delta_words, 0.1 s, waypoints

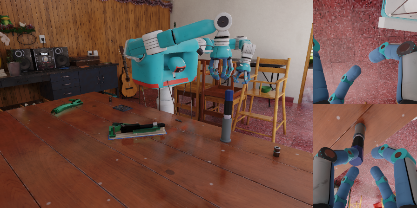R 264 167 897, 3 100 0, 66 -1 75, 29, tips 0 -21 123, 21 0 123, 0 21 123, -22 0 123. L 518 295 1329, -22 96 -18, -98 -22 2, 20, tips 0 17 111, 90 0 114, 0 -17 111, -96 0 108. Base. Camera 1216, -1 30 95, 100 2 0

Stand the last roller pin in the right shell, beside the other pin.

R down 1 near 1 tipaway 0 open 1t500500500i500500500m500501499r499500500 L near 2 tipaway 0 close 1i504500497m500500499r500500500 B485500500
